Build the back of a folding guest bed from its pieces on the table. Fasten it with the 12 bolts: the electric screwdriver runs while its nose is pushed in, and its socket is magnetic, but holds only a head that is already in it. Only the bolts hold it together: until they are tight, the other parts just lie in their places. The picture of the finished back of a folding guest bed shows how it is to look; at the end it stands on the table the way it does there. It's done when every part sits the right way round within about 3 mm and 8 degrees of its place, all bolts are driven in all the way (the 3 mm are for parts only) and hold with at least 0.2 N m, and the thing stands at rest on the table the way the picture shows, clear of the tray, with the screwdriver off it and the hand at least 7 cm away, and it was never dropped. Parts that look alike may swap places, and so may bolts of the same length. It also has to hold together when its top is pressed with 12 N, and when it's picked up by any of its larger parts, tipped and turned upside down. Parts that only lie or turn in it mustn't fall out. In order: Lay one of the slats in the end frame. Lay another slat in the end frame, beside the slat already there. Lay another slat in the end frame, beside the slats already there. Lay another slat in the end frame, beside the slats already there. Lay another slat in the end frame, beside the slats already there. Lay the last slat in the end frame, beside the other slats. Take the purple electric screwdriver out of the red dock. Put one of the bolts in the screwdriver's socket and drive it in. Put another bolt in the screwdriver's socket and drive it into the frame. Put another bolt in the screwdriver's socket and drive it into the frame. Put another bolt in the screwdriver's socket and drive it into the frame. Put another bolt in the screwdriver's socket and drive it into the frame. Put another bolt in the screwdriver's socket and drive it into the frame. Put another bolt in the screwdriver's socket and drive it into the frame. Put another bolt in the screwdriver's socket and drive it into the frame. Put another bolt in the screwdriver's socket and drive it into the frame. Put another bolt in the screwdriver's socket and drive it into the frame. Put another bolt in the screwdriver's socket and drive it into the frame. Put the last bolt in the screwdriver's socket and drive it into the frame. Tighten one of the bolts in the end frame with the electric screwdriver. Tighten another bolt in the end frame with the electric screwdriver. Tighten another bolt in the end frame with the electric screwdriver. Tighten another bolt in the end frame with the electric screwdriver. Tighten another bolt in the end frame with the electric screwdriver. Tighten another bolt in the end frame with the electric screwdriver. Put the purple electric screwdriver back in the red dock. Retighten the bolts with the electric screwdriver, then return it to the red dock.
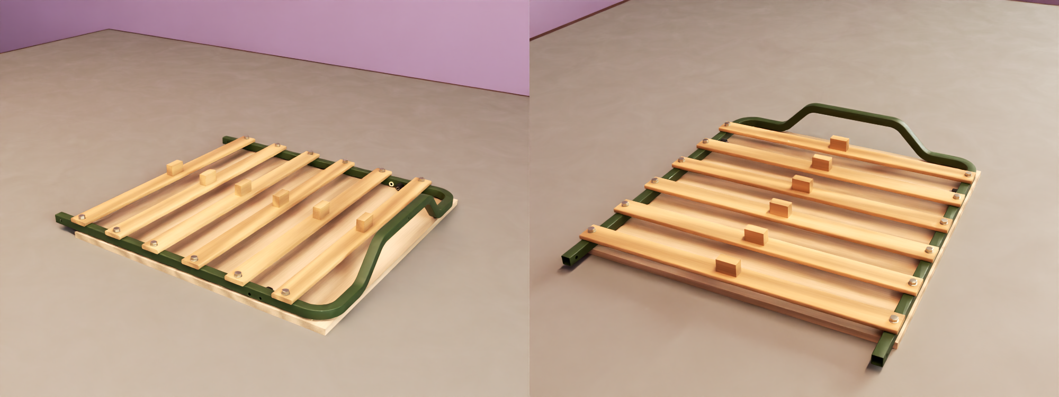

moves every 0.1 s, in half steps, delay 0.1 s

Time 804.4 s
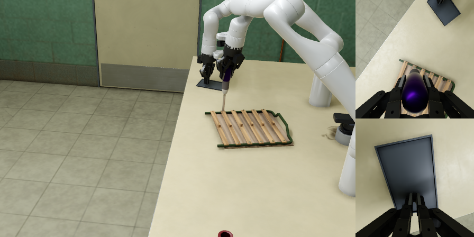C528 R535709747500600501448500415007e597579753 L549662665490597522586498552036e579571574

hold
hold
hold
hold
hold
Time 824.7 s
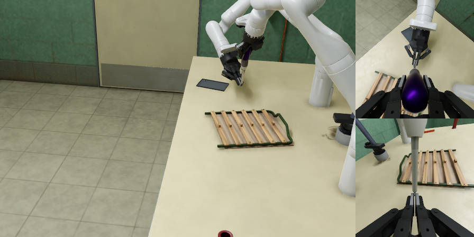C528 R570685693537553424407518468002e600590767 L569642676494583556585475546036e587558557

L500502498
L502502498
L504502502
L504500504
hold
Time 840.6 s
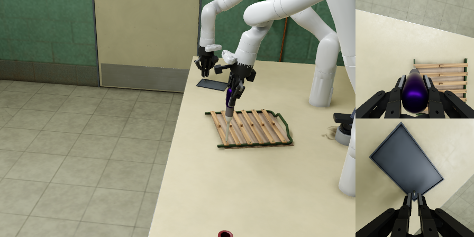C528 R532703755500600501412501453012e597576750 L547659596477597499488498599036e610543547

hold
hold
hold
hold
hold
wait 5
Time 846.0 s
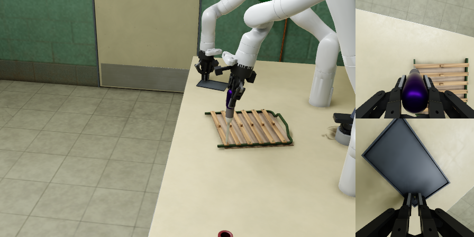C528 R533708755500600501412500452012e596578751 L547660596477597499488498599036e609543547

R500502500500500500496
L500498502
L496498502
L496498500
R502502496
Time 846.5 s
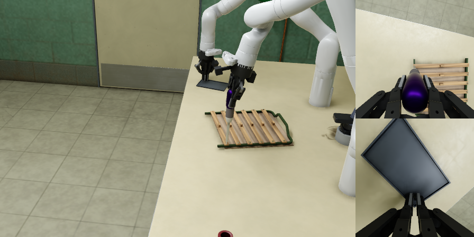C528 R533708755500600501412500452006e596578751 L547660597477597499488498599036e609543547

R505502489 L502498496
R506504483 L506498495
R506500483 L506498499
R506500485500500500497
R506498485 L500498502
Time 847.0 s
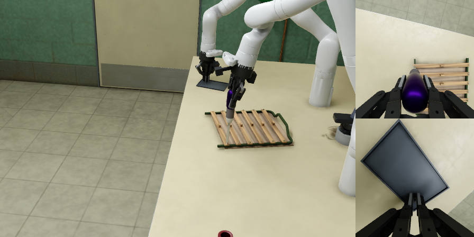C528 R534708753500600501412501452007e596577750 L547660596477597499488498599036e610543547

R507498487 L496500500
hold
R500500498
hold
hold
hold
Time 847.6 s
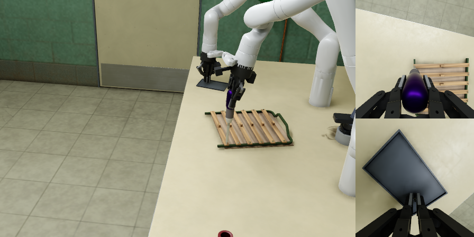C528 R535708750500600501413500452006e596576748 L547660596477597499488498599036e609543547

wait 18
R500500500500500500505
L502500502
L502502502
L502504502
R500496500
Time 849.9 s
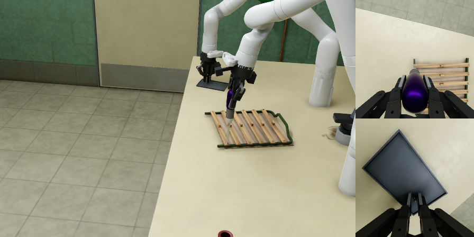C528 R535708750500600501413500452011e596576748 L547661597477597499488498599036e609543547

R502484500 L500502500
R500468500
R497454506500500500503
R491454513500500500503
R492476517500500500503
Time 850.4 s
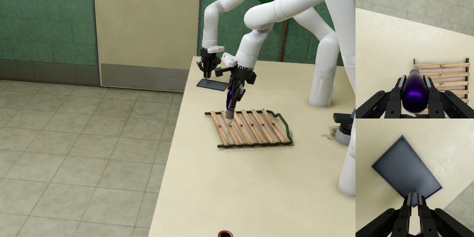C528 R535701751500600501413500452011e599573748 L547661597477597499488498599036e609543547

R495506513500500498503
R499526508500500498503
R500530502500500500495
hold
R500506500
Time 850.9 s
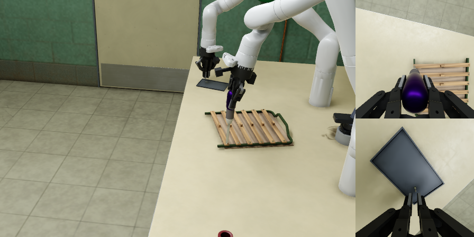C528 R534703753500600501412501452010e598575749 L547661597477597499488498599036e609543547

hold
hold
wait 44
R498508502 L498500498
R496518502 L496500496
R496522502 L498500500
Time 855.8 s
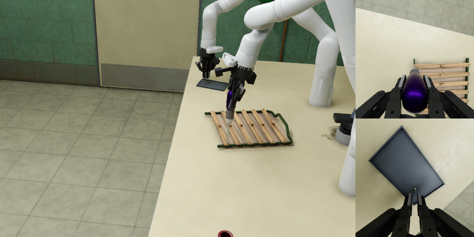C528 R533704753500600501413500452010e598575749 L547661597477597500488498599036e609543547

R498516500 L502500504
R498510502 L502500502
R500512502 L500500496
R500510500 L498500496
R500508500 L498500500
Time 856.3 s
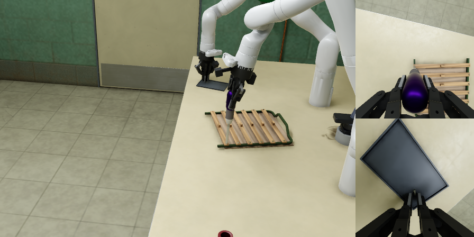C528 R533708754500600501413501452010e596578750 L547661596477597500488498599036e609543547

L502500502
R500508500500500500495 L504500498
R500508500500500500495
R500508500500500500495 L500500498
hold
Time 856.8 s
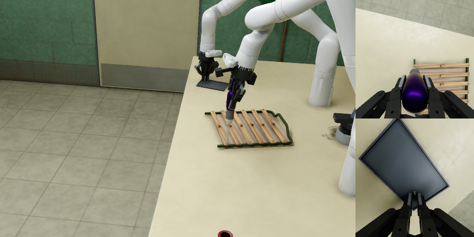C528 R533709754500600501413500452009e596578750 L547661596476597500488497599036e610543547

R502502500 L500500502
hold
L500500500
R502506500
hold
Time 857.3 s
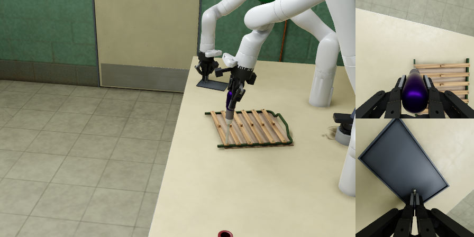C528 R533709754500600501413500452002e595579750 L547661596476597500488497599036e609543547

hold
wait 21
L502504498e492504497
L502508498
L502510498
L502510498
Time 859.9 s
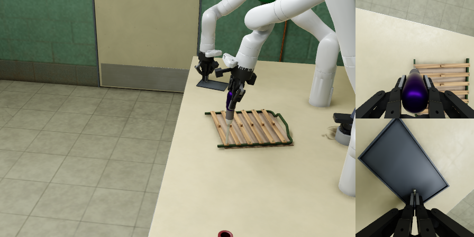C528 R533709754500600501413500452002e596578750 L547662596476597500488497599036e609543546

L504512498
hold
L502510498
hold
hold
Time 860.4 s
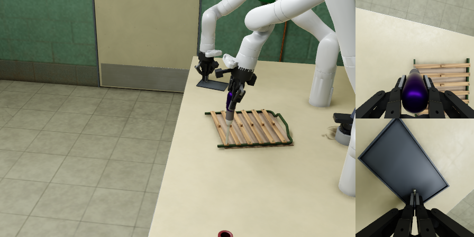C528 R533709754500600501413500452002e596578750 L547662596476597500488497599036e609543546

hold
hold
hold
hold
hold
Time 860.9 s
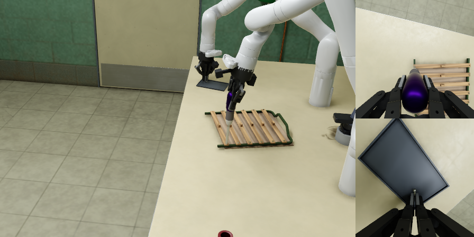C528 R533709754500600501413500452002e596578750 L547662596476597500488497599036e608543546

hold
hold
hold
L502506500
L502504500
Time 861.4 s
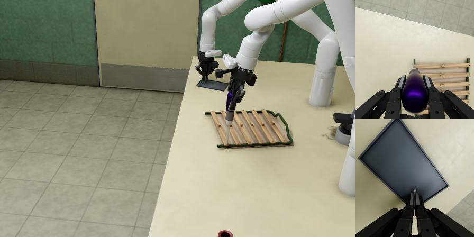C528 R533709754500600501413500452002e596578750 L547662596476597500488497599036e608543546

L502502500
L500500500
L500498500
hold
L500500500
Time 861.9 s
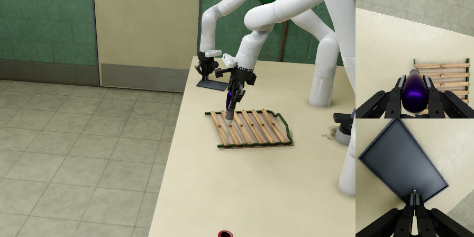C528 R533709754500600501413500452002e596578750 L547662596476597500488497599036e608543546

hold
hold
hold
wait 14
R502502500 L500500498502500500500
R504488498 L501500494504500500500
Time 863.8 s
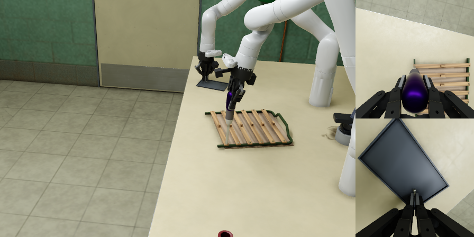C528 R533709754500600501413500452002e596578750 L547662596477597500488497599036e608543546

R504470496498502498500 L502500484510500501500
R503452490496504500500 L505502467520500502500
R508452483492504499500e522474496 L505504455528500503500
R517464472486506498500 L505506453528500503500
R522476463481510496500 L506508459524500501500
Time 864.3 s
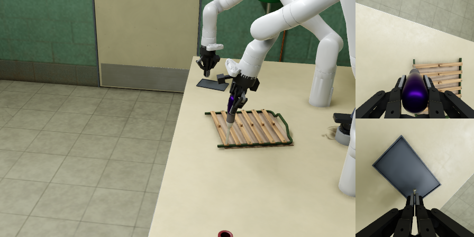C528 R535700751501600496411499454002e599574750 L548663588474595518488479597036e615540536

R526482459479512494500 L506508465522500502500
R529486453477512494500 L504510465522500502500
R533488452477514494500 L504512463524500501500
R536488446473514495500 L503508470520500500500
R539488437469516495500 L502504478512500501500
